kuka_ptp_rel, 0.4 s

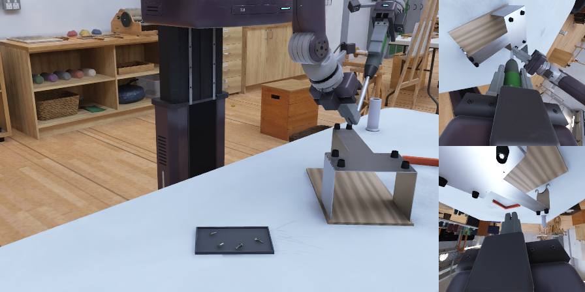R joints -3 51 40 84 102 41 -12, 431 -23 953, 15 65 -74, -98 -1 -21, 2. L joints 10 30 30 110 83 42 -76, 407 103 1081, 16 -64 -75, 18 -73 66, 32. Torso joints 901. Base. Camera 944 -971 1231, -67 67 -32, 71 71 1

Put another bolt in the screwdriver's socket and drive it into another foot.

R: GRIP(0.0)
L: PTP_REL {A1 -0.45, A2 0.41, A3 0.42, A4 -0.46, A5 0.85, A6 -0.12, A7 -0.55}
L: GRIP(22.2)
